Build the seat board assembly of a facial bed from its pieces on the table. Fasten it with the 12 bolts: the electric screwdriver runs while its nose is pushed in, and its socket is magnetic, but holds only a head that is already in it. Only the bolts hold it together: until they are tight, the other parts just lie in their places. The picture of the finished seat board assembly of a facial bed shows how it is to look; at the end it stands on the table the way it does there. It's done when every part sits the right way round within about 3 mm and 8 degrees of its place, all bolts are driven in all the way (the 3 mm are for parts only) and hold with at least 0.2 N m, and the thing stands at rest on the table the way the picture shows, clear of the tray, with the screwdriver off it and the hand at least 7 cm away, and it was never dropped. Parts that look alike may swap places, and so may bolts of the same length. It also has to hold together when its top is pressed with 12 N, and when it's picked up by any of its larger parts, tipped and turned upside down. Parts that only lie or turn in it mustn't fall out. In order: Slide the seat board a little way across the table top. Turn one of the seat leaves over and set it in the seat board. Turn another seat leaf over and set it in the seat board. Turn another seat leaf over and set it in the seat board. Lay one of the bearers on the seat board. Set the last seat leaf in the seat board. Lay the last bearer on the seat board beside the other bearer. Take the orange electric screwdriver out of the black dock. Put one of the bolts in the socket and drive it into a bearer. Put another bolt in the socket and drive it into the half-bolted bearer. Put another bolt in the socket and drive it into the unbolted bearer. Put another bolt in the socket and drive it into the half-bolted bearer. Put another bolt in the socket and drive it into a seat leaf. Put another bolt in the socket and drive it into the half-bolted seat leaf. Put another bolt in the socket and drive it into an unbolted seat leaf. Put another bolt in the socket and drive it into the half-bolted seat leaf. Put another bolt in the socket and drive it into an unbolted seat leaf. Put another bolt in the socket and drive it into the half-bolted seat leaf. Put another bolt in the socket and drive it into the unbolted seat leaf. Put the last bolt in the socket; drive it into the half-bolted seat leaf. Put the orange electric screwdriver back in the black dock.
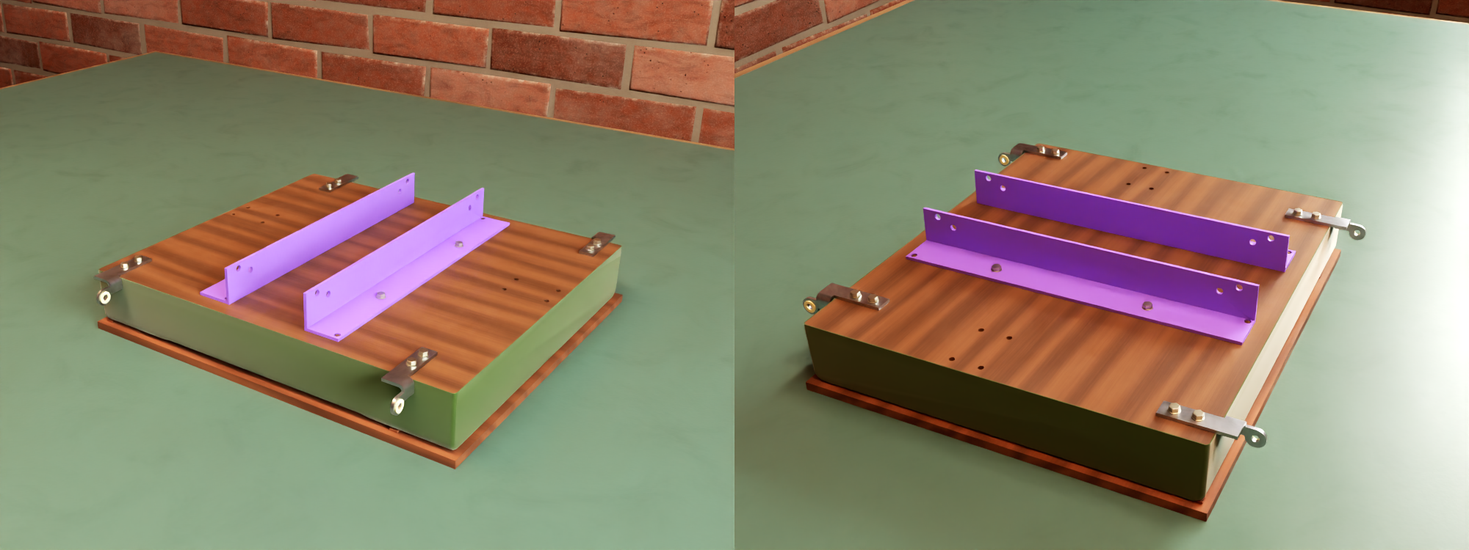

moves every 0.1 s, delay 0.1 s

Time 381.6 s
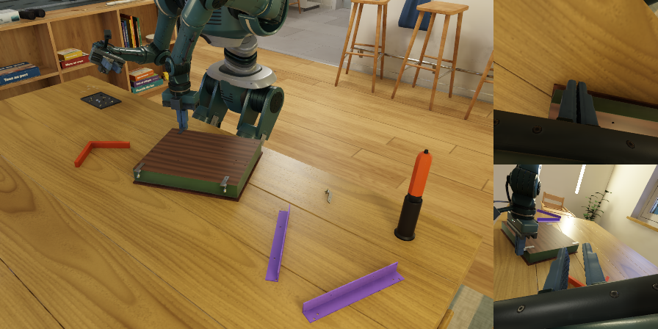C532 R390614584548499412423451459020e407633692 L448657559500600503597500474002e480543524

L499500500501500499500e507507494
Le507507494
L500500500501500500500
L500500500e507507495
Le508509494
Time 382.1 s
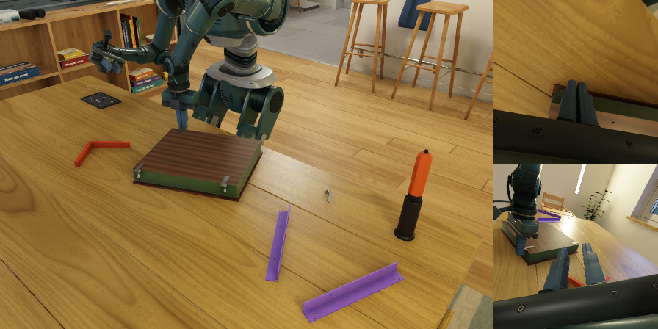C532 R390614584548499412423451459020e407633692 L448657559501600504597500474002e483547521

hold
L500501500e504506496
hold
hold
hold
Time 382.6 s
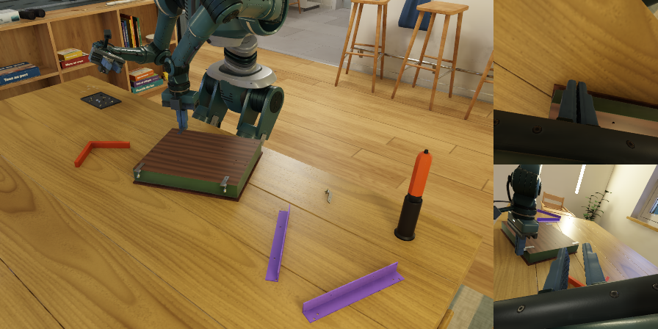C532 R390614584548499412423451459020e407633692 L448657559501600504597500474002e486550519

hold
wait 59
L500501500501500500514
L500501500501500500505
L500500500500500500506
hold
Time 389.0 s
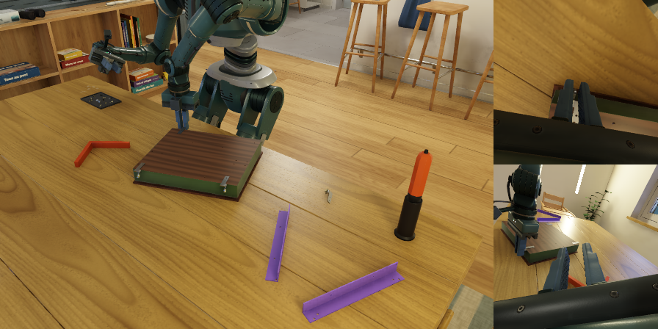C532 R390614584548499412423451459020e407633692 L448658559501600504597500474011e486550519

hold
L500498501e504503498
L500495501e508505495
L501489502e512505494
L501483503e514502494
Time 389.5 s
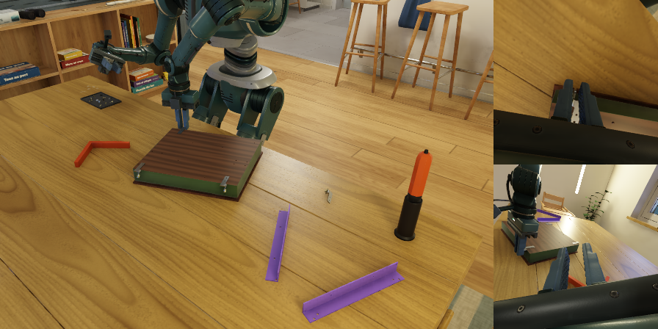C532 R390614584548499412423451459020e407633692 L448656559501600504597500474010e487551518

L502477503e515497495
L501475502
L501480501
L500486501
hold
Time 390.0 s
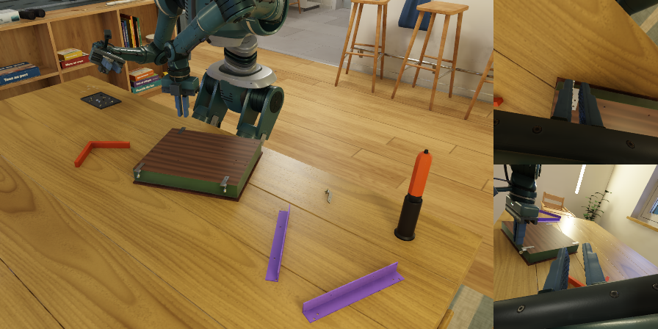C532 R390614584548499412423451459020e407633692 L449645561501600504597500474010e494548516

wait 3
L500500500
hold
B500501500
B500503500
B500505500
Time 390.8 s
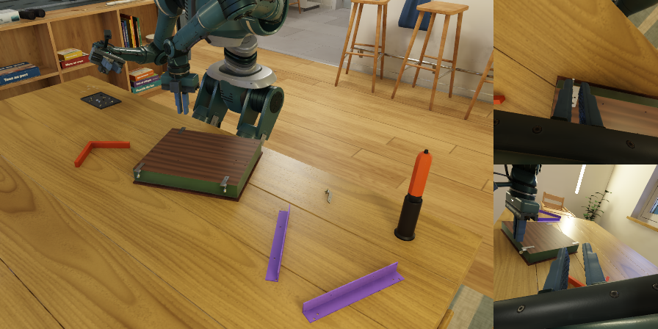C532 R390614584548499412423451459020e407633692 L449644561501600504597500474010e495547516

B500508500
B500510500
B500512500
B500514500
B500517501
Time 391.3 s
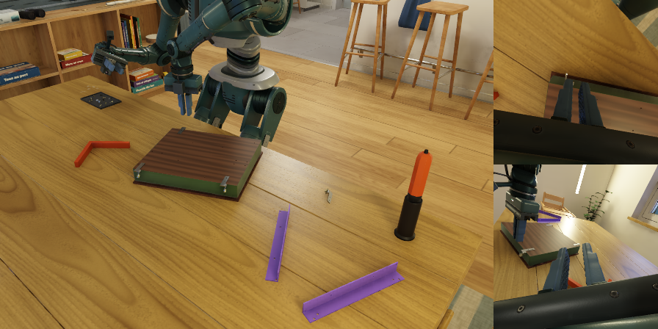C532 R394614581548499412423451459020e410633689 L452644558501600504597500474010e498547513

B500519501
B500521500
B500523500
B500525500
B500527501
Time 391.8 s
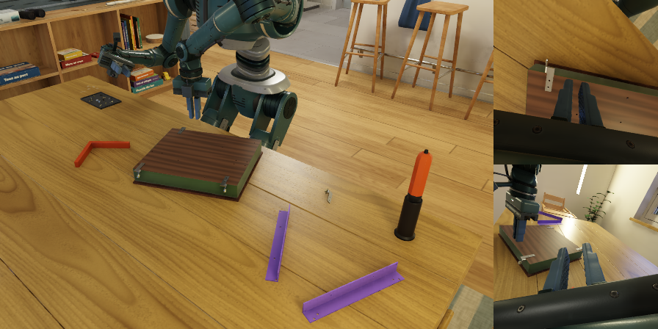C532 R402614574548499412423451459020e418633682 L460643551501600504597500474010e506547506

B499529501
B499530501
B500531500
B500532500
B500534500
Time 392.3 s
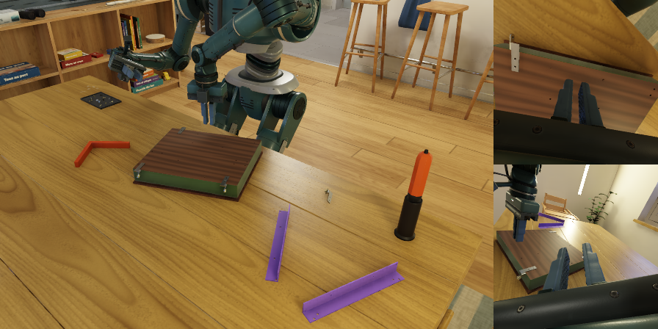C532 R414614563548499412423451458020e430633671 L473643540501600504597500474010e519547495

B500536501
B500537501
B500538501
B500538500
B500539500
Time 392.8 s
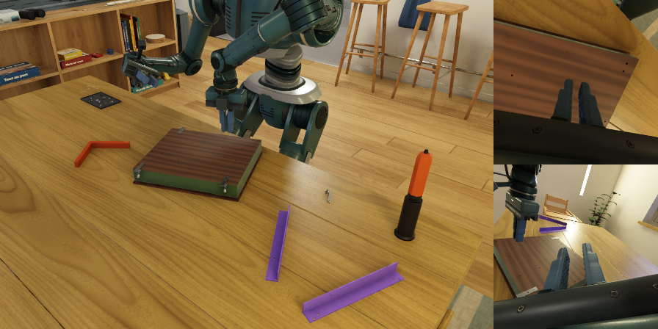C532 R429614550548499412423451458020e445633658 L488644527501600504597500475010e534547483

B499539501
B499540501
B500540501
B500540501
B500540501
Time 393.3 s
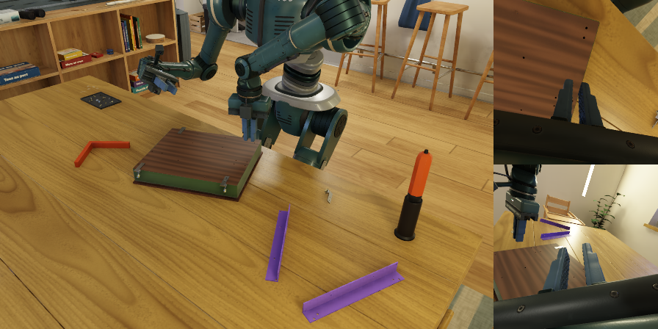C532 R446614536549499413424451458020e462633644 L505643513501600504597500475010e551547468

B500539500
B500539500
B500539501
B500539501
B499538501
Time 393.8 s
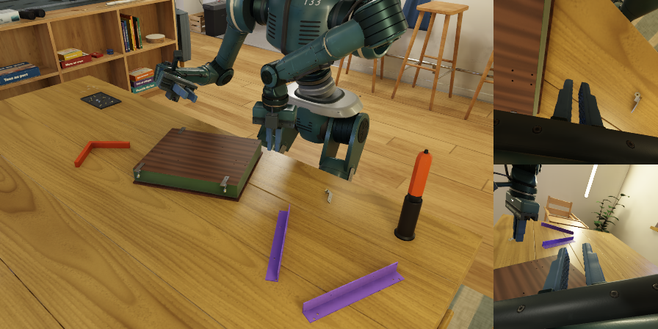C532 R462614521549499413424451458020e478633630 L521644499501600504597500475010e567547454

B499537500
B500535500
B500534501
B500533501
B500532500
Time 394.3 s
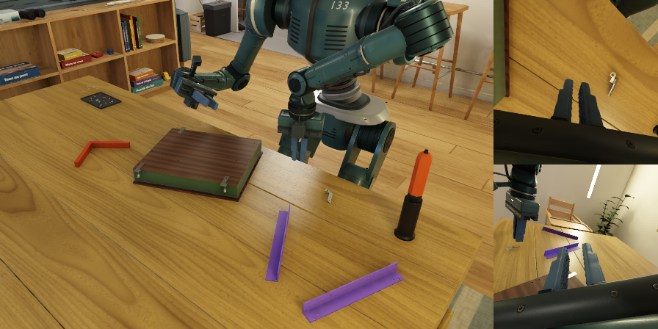C532 R478614508549499413424451458020e493633617 L537644486501600504597500475010e583547442

B500531500
B500529501
B500527501
B500525500
B500523500
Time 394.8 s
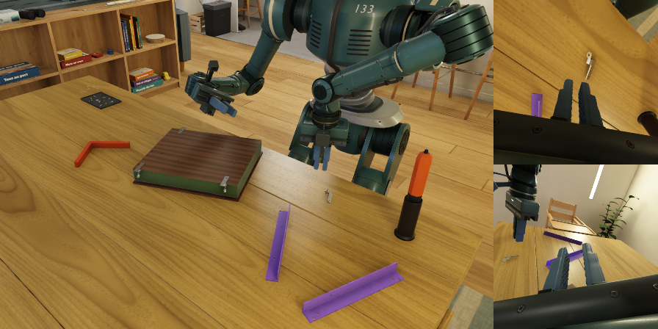C532 R490614497549499413424451458020e505633606 L549644475501600504597500475010e596547431

B500521500
B499519501
B499517501
B500515500
B500513500
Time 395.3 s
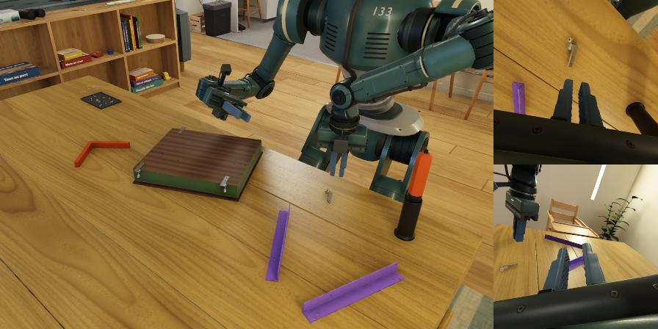C532 R499614490549499413424451457020e514633598 L558644468501600504597500476010e605547424

B500510500
B500508500
B500506500
hold
hold
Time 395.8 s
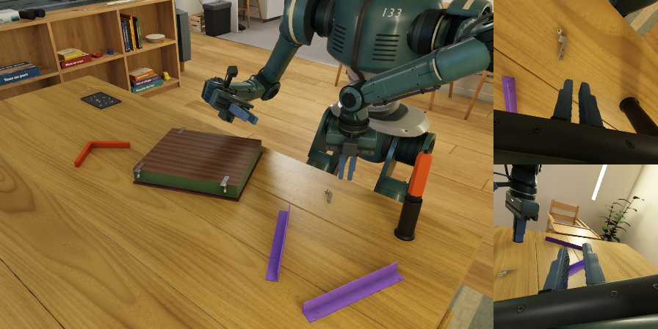C532 R503614486549499413424451457020e518633595 L562644464501600504597500476010e609547420

hold
hold
hold
hold
hold
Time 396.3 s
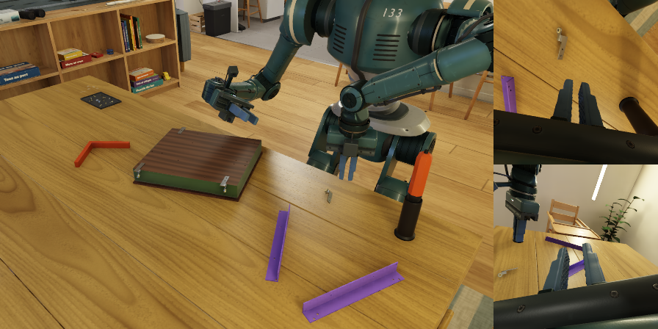C532 R503614486549499413424451457020e518633595 L562644464501600504597500476010e609547420

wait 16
L500500499500500500504
L498501493500502500500
L495502484500505500500
L492503472500509500500
L489504462500512500500
L487504458500513501500
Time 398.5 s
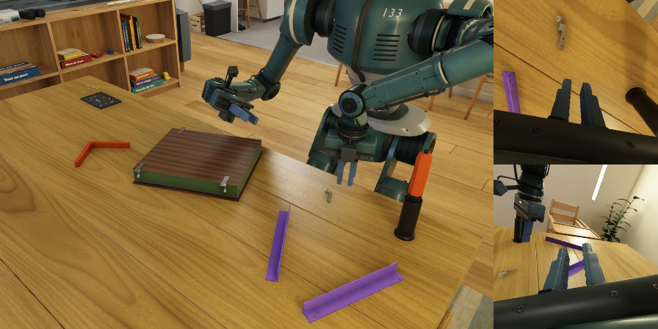C532 R503614486549499413424451457020e518633595 L560644457501600504595500468014e611548419

L486504456499514501500
L485504455499515501500
L486505454499515500500e501507499
L486505454499515500500
L485505454500515501500
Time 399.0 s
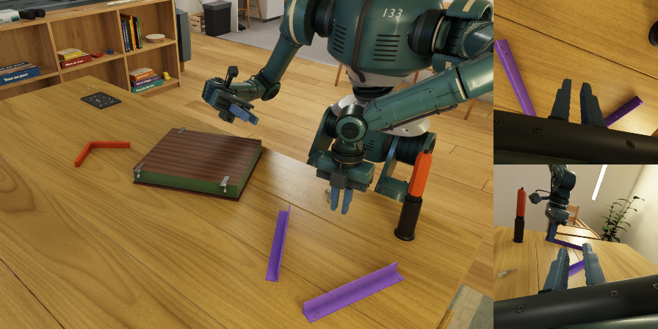C532 R503614486549499413424451457020e518633595 L553647433501600503583501445014e615553418

L486506453500515501500
L486507452499515501504
L485507454499515501500
L486506454499515500500
L486505456499514500497
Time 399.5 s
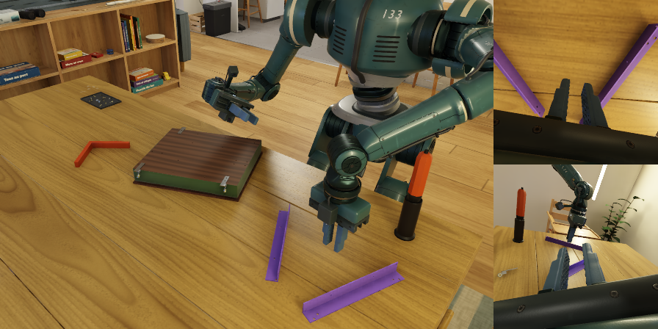C532 R503614486549499413424451457020e518633595 L545650408501600503565502424018e611561418

L486505460499513501500
L490504469499510501500
L494502479499507500500
L497501490
L499501497
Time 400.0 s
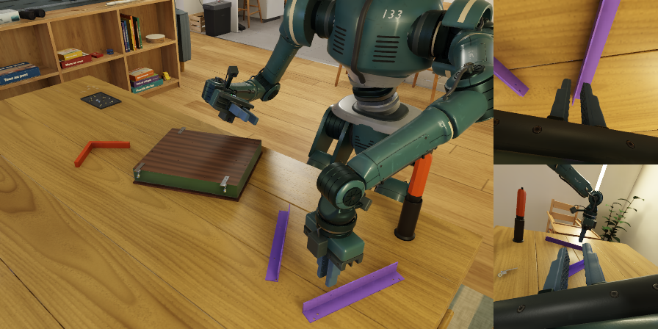C532 R503614486549499413424451457020e518633595 L539652389501600502547502412015e601571421

hold
hold
hold
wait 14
L501501501
L504503502
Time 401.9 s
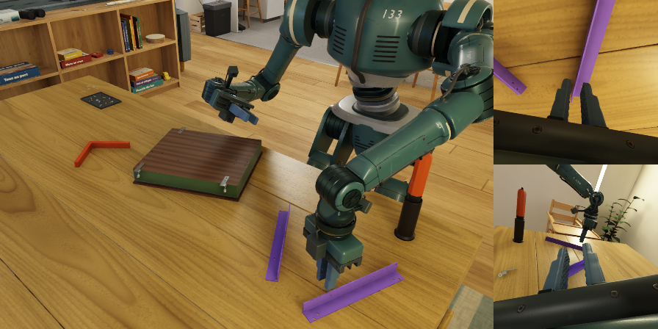C532 R503614486549499413424451457020e518633595 L539653388501600502547501412015e601571421

L509506503
L515510505
L517513507e517496494
Re501497500 L517514508
L514514507500500500500e513500496
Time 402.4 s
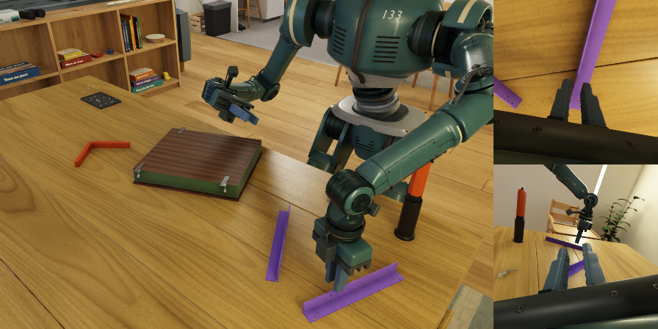C532 R503614486549499413424451457020e517634595 L544657391501600502547501412015e606570419

Re503494500 L509513504
L505513502500500500500e504508500
L500507500
L502507501
hold
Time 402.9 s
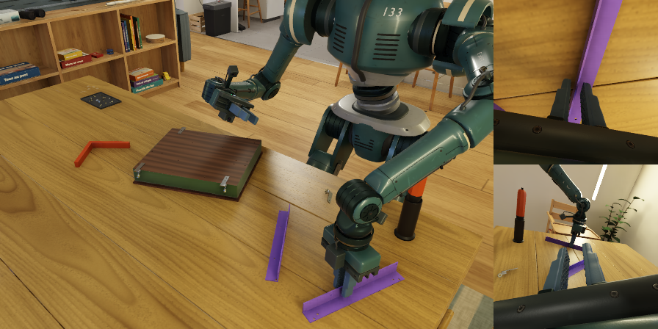C532 R503614486549499413424451457020e518632595 L549663393501600501547501412015e610572418

hold
L500499500500500500485
L500500500
hold
hold
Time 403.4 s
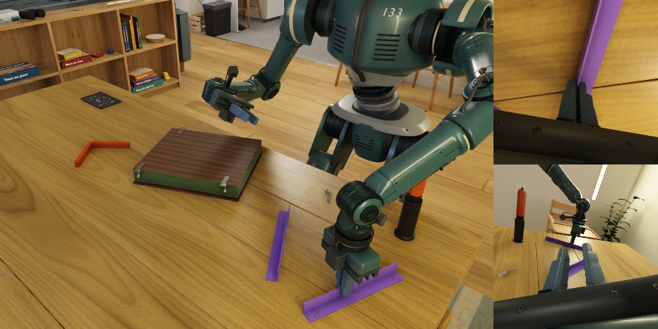C532 R503614486549499413424451457020e518633595 L549664393501600501547501412002e610572418

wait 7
L500500500
L500496500
L500491500
L499485500
L499481500
L499483500
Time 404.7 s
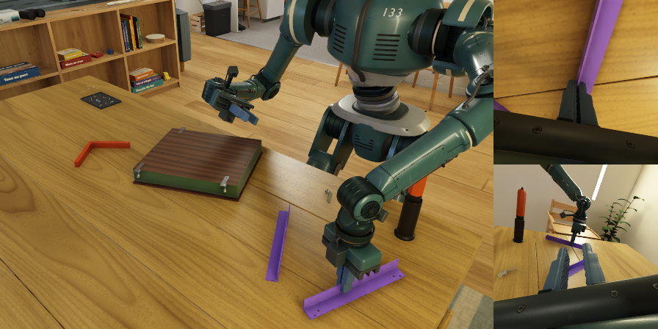C532 R503614486549499413424451457020e518633595 L549660393501600501547501412002e611570418

L500488500
L500494500
hold
hold
hold
L500499500
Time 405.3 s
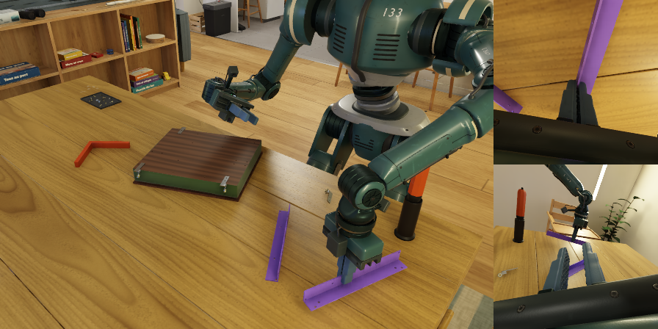C532 R503614486549499413424451457020e518633595 L549655393500600501547501412002e612567417

hold
B500499500
B499495500
B498491500
B496486500
B495481500
B494477499
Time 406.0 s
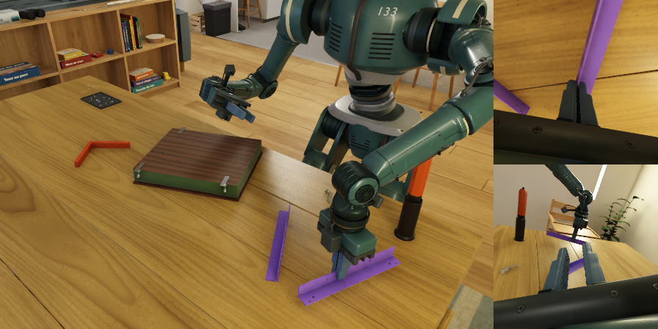C532 R501614490549499413424451457020e516633598 L546655396500600501547501412002e610567420

B494474499
B493471500
B492469500
B491466499
B491464499
